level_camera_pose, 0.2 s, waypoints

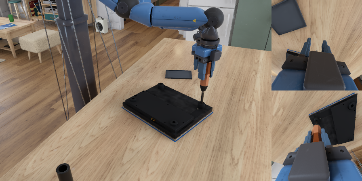R 263 451 838, 0 100 0, -87 0 -50, 31. L 314 545 1088, 1 100 -1, 82 -1 -58, 40. Base. Camera 638, -2 52 85, 100 4 0
R566613459500600500413500450031 L578636522501600499582499442040 B500500500

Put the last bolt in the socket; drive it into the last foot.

R566614459500600500413500450000 L579636522
